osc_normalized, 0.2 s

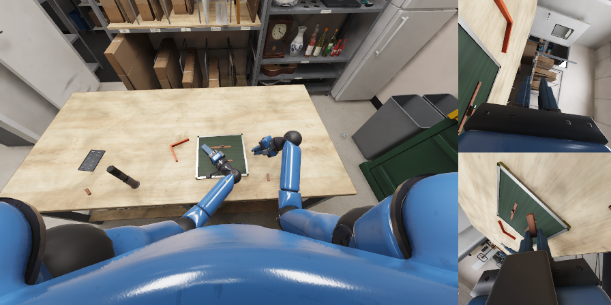R 524 -170 144, 25 56 -79, -61 -55 -58, 13. L 550 102 154, 77 64 -4, -3 9 100, 20. Base. Camera 98 -4 848, 52 -3 -86, -6 -100 0

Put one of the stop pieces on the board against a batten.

[0.114, 0.240, 0.093, 0.211, 0.194, -0.113, 1.00, -0.029, -0.194, 0.006, 0.348, 0.121, -0.185, 0.58, 0.000, 0.000, 0.000]
